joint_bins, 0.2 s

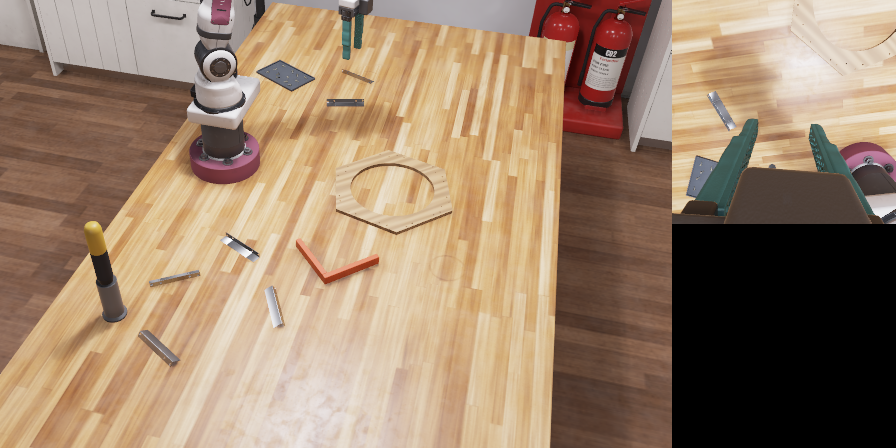R joints -35 5 108 -23 79 25, 269 185 260, 0 -1 -100, -22 -97 1, 50. Camera 603 -1361 1107, -17 73 -66, 97 25 2

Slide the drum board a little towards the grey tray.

147 129 151 135 100 155 159
